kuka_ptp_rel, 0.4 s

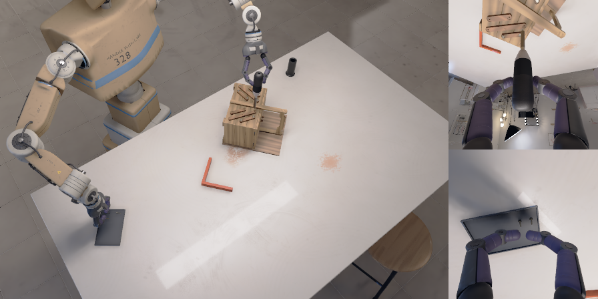R joints 55 73 -69 80 -75 -2 -15, 311 -529 796, -1 9 -100, -33 94 9, 8, tips 0 -12 130, 0 12 131. L joints 117 19 -108 66 -53 22 16, 596 125 1109, 41 -41 -81, 68 73 -3, 28, tips 0 22 145, 0 -23 146. Torso joints 505. Base. Camera 996 -780 2135, -28 47 -84, 85 52 0

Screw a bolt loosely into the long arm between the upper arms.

R: PTP_REL {A1 -1.80, A2 -1.52, A3 -0.86, A4 -2.76, A5 2.61, A6 -0.44, A7 -1.59}
R: GRIP(7.4)
L: PTP_REL {A1 -0.84, A2 0.13, A3 0.00, A4 0.67, A5 0.44, A6 -1.40, A7 0.37}
L: GRIP(12.9)
